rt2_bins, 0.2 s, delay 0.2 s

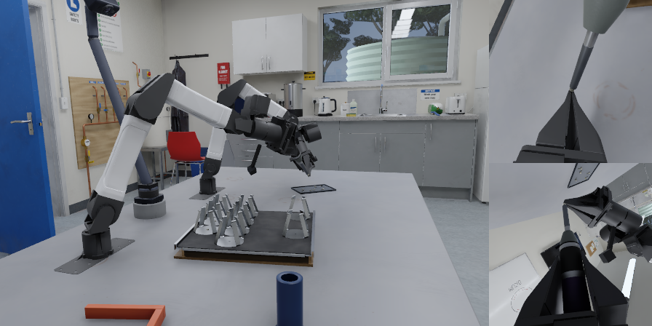R 415 189 184, 52 81 -25, -78 58 26, 33. L 451 293 94, 43 -51 -75, -90 -16 -41, 1. Camera 672 -941 344, -34 93 -16, 94 34 -3

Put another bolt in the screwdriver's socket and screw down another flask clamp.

0 128 128 128 128 128 128 177 128 127 129 128 128 128 255
